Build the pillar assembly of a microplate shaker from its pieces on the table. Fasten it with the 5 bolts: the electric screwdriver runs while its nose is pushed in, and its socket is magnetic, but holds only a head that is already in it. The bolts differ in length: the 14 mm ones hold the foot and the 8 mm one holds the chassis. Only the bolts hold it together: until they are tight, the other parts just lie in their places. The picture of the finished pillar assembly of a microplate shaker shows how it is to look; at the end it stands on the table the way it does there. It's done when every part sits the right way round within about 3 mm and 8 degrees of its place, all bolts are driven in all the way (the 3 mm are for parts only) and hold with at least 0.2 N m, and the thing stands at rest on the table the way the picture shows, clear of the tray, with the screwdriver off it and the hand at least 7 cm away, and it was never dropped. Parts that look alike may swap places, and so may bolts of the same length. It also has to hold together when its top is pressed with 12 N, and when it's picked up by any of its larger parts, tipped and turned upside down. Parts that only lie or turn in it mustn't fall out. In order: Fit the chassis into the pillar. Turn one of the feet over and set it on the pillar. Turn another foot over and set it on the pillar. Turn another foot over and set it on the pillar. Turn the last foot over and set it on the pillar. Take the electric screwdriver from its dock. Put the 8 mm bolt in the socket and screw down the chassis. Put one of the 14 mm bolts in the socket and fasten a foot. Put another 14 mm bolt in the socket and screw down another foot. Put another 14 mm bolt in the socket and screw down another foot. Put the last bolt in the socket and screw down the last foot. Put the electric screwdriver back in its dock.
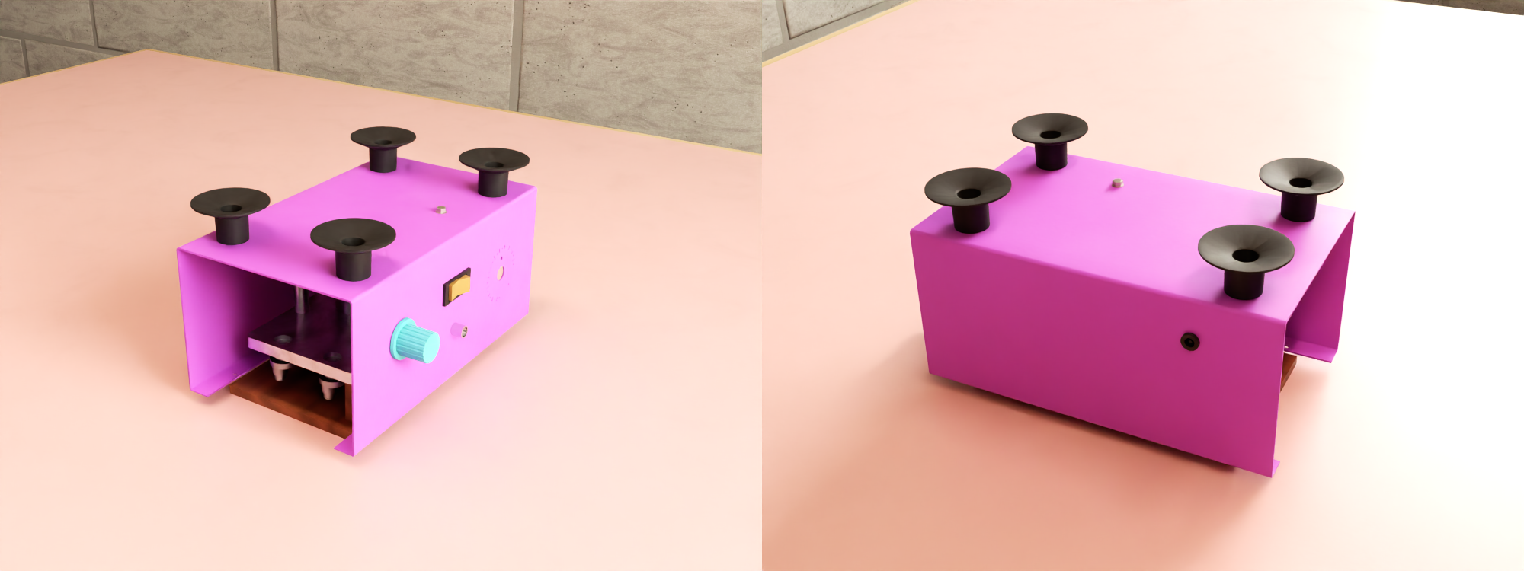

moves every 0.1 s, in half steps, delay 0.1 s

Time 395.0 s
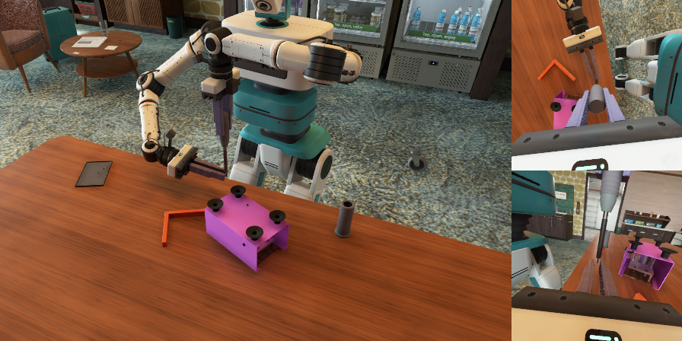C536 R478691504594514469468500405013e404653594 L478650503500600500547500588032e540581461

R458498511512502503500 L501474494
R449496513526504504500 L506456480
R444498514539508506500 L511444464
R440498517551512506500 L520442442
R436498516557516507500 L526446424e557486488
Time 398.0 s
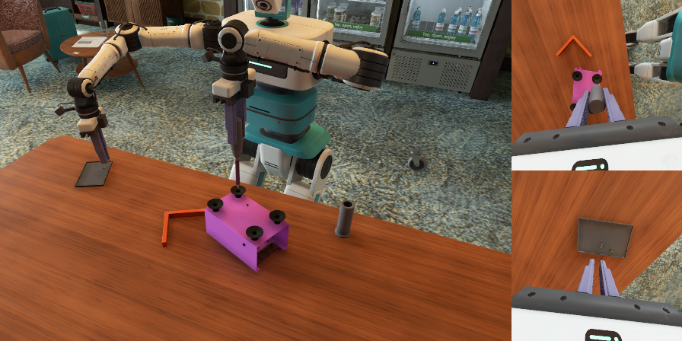C536 R370695530506600498498502600013e390610601 L489636469500600500547500588032e562582455

R482514503504516509500
R493508500
R497502501500502500500
hold
hold
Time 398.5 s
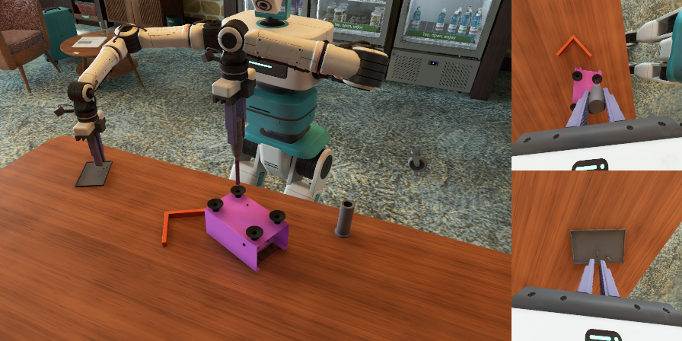C536 R366698531501600500510500600013e390611599 L489636469500600500547500588032e562582455

hold
hold
hold
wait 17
L502504501
L502512501
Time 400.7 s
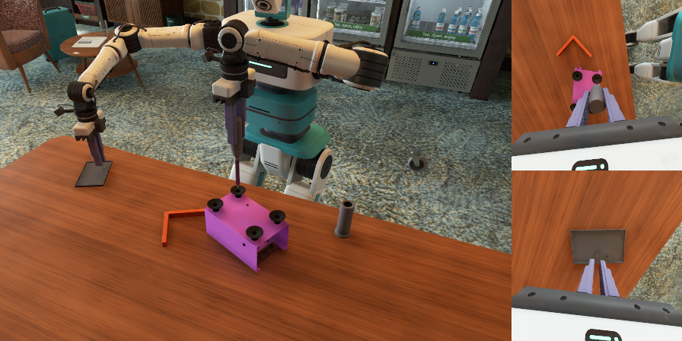C536 R366698531501600500509500600013e390611599 L489636469500600500547500588032e562582455

L500518500
L499516502
L499512502
L500508500
L500506500
